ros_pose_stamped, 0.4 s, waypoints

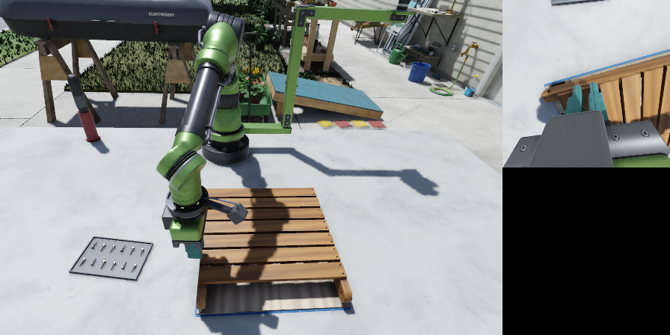R 487 -56 86, -7 2 -100, -99 8 7, 13. Camera 838 10 551, -80 8 -60, 7 100 5
pose: {position: {x: 0.4869, y: -0.0556, z: 0.0860}, orientation: {x: 0.679, y: -0.733, z: -0.030, w: 0.021}}
gripper: {position: 0.0130}

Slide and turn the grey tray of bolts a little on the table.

pose: {position: {x: 0.4200, y: -0.2063, z: 0.0618}, orientation: {x: 0.652, y: -0.758, z: -0.007, w: 0.002}}
gripper: {position: 0.0090}
